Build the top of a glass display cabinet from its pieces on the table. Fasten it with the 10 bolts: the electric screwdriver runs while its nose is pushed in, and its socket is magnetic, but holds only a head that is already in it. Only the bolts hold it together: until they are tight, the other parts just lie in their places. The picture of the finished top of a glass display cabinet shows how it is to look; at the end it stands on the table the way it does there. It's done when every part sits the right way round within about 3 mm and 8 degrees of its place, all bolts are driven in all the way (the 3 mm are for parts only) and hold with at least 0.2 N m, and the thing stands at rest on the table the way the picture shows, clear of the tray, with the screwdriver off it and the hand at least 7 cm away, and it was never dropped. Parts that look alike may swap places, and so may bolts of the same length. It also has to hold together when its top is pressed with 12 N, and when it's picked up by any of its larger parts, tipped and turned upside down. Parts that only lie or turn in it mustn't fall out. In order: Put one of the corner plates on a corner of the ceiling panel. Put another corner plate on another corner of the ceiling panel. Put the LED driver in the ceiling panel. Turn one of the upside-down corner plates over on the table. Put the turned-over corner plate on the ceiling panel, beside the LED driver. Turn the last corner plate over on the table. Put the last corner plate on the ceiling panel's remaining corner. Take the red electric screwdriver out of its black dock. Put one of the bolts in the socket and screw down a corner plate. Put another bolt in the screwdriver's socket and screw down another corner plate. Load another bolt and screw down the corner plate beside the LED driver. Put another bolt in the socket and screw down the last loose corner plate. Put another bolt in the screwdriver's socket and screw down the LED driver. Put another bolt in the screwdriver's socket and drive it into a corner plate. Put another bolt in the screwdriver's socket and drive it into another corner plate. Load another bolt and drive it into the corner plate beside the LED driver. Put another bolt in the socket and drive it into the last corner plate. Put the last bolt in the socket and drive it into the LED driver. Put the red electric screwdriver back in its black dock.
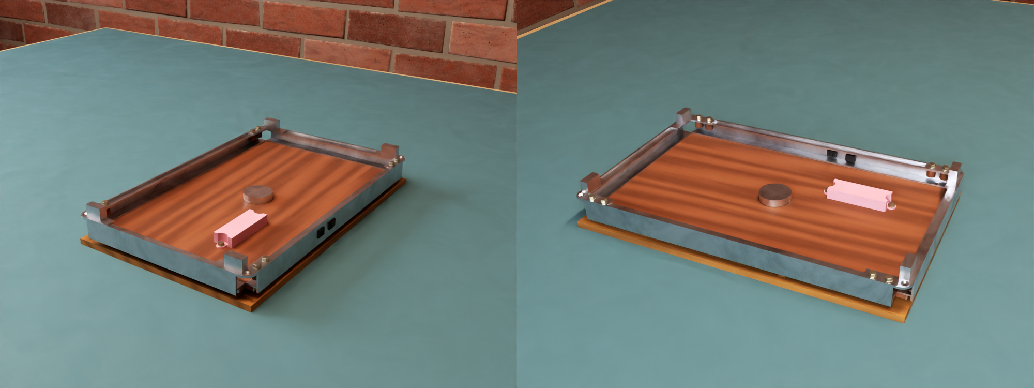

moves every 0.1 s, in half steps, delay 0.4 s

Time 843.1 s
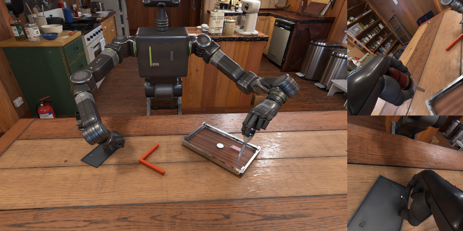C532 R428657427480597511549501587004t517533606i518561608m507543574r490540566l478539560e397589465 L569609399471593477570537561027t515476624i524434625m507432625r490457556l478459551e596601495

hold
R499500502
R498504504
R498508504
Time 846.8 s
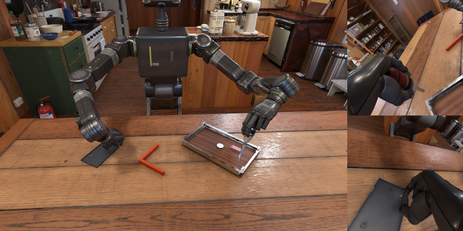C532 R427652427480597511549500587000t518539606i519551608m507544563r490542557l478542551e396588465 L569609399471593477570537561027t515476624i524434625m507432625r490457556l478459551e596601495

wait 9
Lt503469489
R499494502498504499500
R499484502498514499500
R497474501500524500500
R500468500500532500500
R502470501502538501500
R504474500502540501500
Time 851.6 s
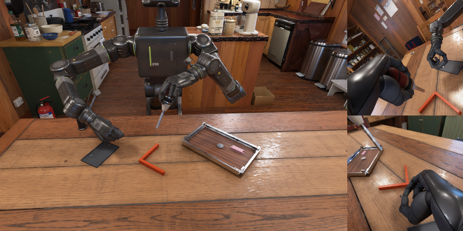C532 R443633427557573538556499417000t518539606i519551608m507545562r490543556l478542551e362586493 L490590428460589478575546548027t515476624i524434625m507432625r490457556l478459551e576609484

R518488500515500478500 L454506513
R515488501510500483500 L469518505499502502500
R513492502507500486500 L483522498
R506494501503500493500
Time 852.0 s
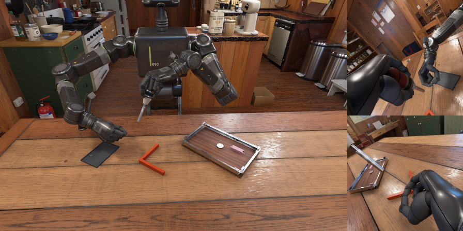C532 R448630426571554545553500415000t518539606i520551608m507545562r490543556l478542551e364590492 L472587434458588479576547544027t515476624i524434625m507432625r490457556l478459551e564609477

hold
hold
hold
hold
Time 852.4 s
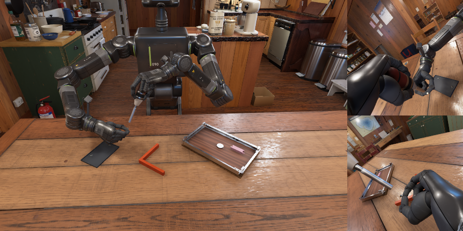C532 R451628426578540549553500415000t518539606i520551608m507545562r490543556l478542551e367594491 L464591435456587479576548543027t515476624i524434625m507432625r490457556l478459551e559611477

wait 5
Ri503485487
hold
hold
hold
hold
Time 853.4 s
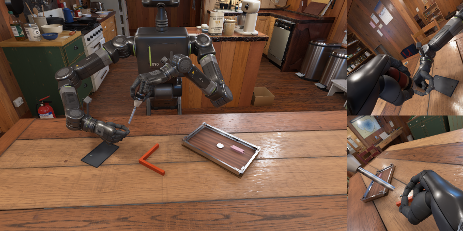C532 R451628426578539549553500415000t518539606i520551608m507545562r490543556l478542551e367594491 L464591435456587479576549543027t515476624i524434625m507432625r490457556l478459551e559611477

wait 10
L501502503
L499512502
L497520501
L497522501
L496516503
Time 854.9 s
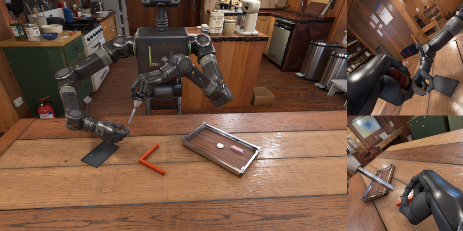C532 R451628426578539549553500415000t518539606i519551608m507545562r490543556l478542551e367594491 L464591435456587479576549543027t515476624i524434625m507432625r490457556l478459551e559611477

R501496503
L501498503
hold
hold
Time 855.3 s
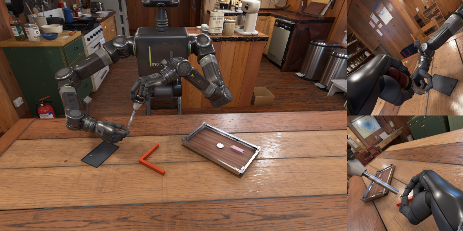C532 R451628426578539549553500415000t518539606i519551608m507545562r490543556l478542551e367594491 L463595434456587479576549543027t515476624i524434625m507432625r490457556l478459551e559613479

hold
hold
hold
hold
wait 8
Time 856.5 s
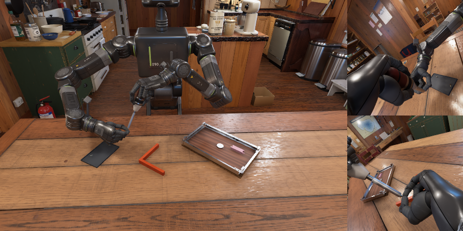C532 R451627426578539549553500415000t518539606i519551608m507545562r490543556l478542551e367594491 L463596434456587479576549543027t515476624i524434625m507432625r490457556l478459551e559614479

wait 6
L502498501
L502500501
hold
L501500503
L498500504
hold
L499496502
L500496500
L501496498
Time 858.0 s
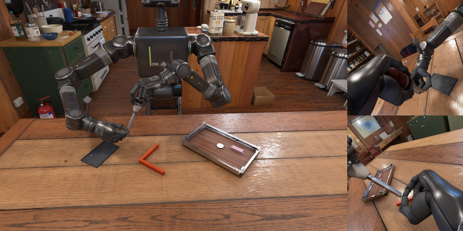C532 R451628426578539549553500415000t518539606i519551608m507545562r490543556l478542551e367594491 L463597434456587479576549543027t515476624i524434625m507432625r490457556l478459551e559614480

L505498498
L506500501
L507500503
L504500506
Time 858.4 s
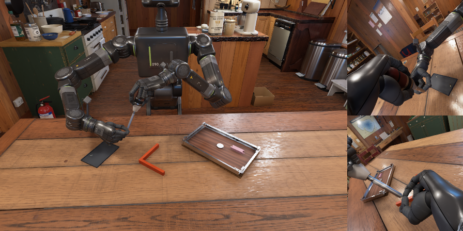C532 R451627426578539549553500415000t517539606i519551608m507545562r490543556l478542551e367594491 L462597434456587479576548543027t515476624i524434625m507432625r490457556l478459551e559614479

L502500505
L499498506
L498498504
hold
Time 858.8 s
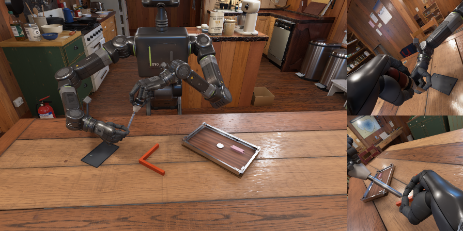C532 R451628426578539549553500415000t517539606i519551608m507545562r490543556l478542551e367594491 L463597434456587479576549543027t516476624i524434625m507432625r490457556l478459551e559614480

L501498498498502499500
L503498499494514495500t502469489
L502498501486528491500
L504496502483536490500
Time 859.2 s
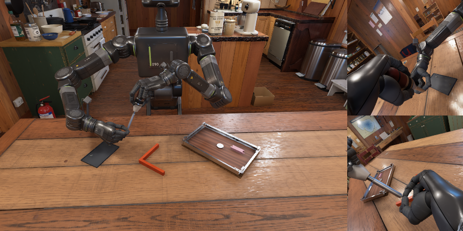C532 R451628426578539549553500415000t517539606i519551608m507545562r490543556l478542551e367594491 L462597435456587479576549543027t516476624i524434625m507432625r490457556l478459551e559615480

L503498504483538490500
L501498503483538490500
L501498503483538490500
L502496501483538490500
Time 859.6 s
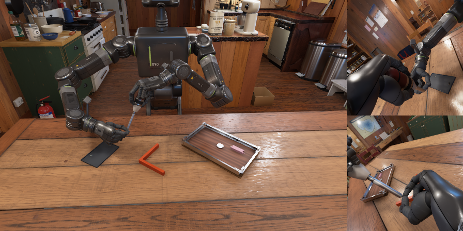C532 R451628426578539549553500415000t517539606i519551608m507545562r490543556l478542551e367594491 L462597434457588479583548530027t516476624i524434625m507432625r490457556l478459551e561611478

L502496501483538490500
L501496503481536489500
Rt503514491 L501498503481536489500
L503498504483536490500
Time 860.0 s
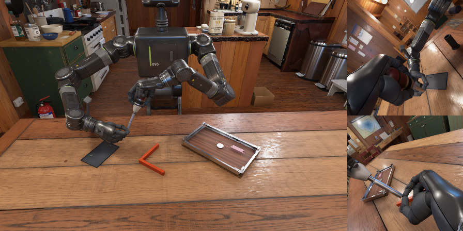C532 R451627426578539549553500415000t517539606i519551608m507545562r490543556l478542551e367594491 L463597434458588480590544506027t516476624i524434625m507432625r490457556l478459551e561608476

L504498502484538488500
L501498503484538488500
L502498501483538490500
L501498503483536490500
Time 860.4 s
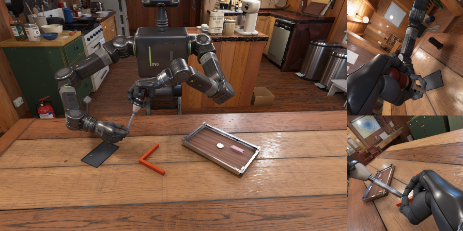C532 R451627426578539549553500415000t517539606i519551608m507545562r490543556l478542551e367594491 L463598434460589479590535474027t516476624i524434625m507432625r490457556l478459551e558602471

L504498502483536490500
L501498503481538489500t501469489
L503498504483534490500
L501498503490522493500
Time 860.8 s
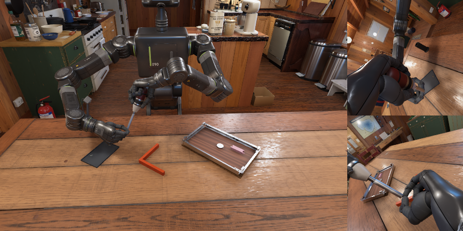C532 R451628426578539549553500415000t517539606i519551608m507545562r490543556l478542551e367594491 L463598435461590480583525451027t516476624i524434625m507432625r490457556l478459551e554598469

hold
hold
hold
Le490508502
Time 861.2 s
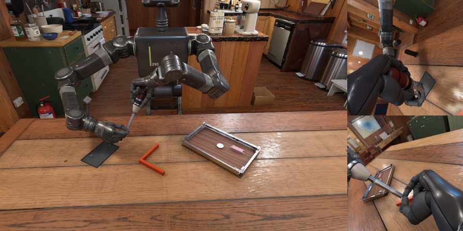C532 R451628426578539549553500415000t517539606i519551608m507545562r490543556l478542551e367594491 L463598435462590478568511428027t516476624i524434625m507432625r490457556l478459551e549592466

hold
hold
hold
hold
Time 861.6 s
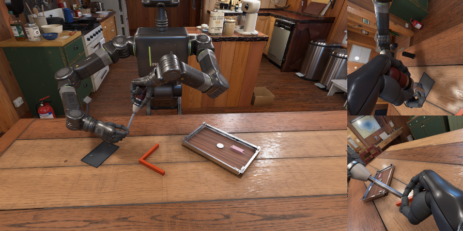C532 R451628426578539549553500415000t517539606i519551608m507545562r490543556l478542551e367594491 L463598435462590479567511427027t515476624i524434625m507432625r490457556l478459551e548592466

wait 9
Rt503512493i503486489
R501498503t502509496i502489492e504510502
R501500503t502506497i502492493
R501502503t501504498i501494495
Rt501502499i501495496e504512502
Rt501501500i501496497m500500501
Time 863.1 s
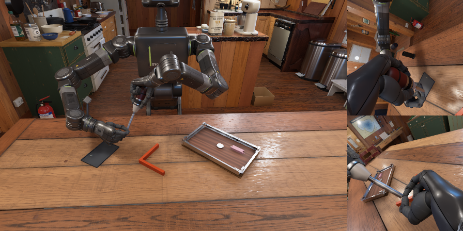C532 R451628426578539549553500415000t517539606i519551608m507545562r490543556l478542551e367594491 L463598435462590479567511427027t515476624i524434625m507432625r490457556l478459551e548593466

R501500503m500500502r500500501l500500501
R499504502t500501500i500497498m500499503r500499502l501499502
R496508500t500501500i500498498m500499503r500499503l501499503
R495512497i500499499m500499503r500499503
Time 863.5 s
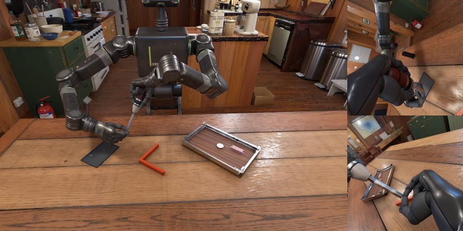C532 R451628426578539549553500415000t518539606i519551608m507545562r490543556l478542551e367596492 L463598435462590479567511427027t515476624i524434625m507432625r490457556l478459551e547593466

R493514497i500498499m500500503r500499503l500499502
R495514497i500499500m500500503l500499502
R498510499m500500503r500500502
Rr500500502l500500502
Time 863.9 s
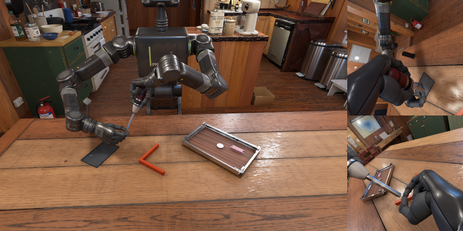C532 R450629426578539549553500415000t518538606i519550607m507544565r490542558l479541553e368597492 L463598435462590479567511427027t515476624i524434625m507432625r490457556l478459551e547593466

hold
Rm499500501
hold
Rm500500501 Lt503469489
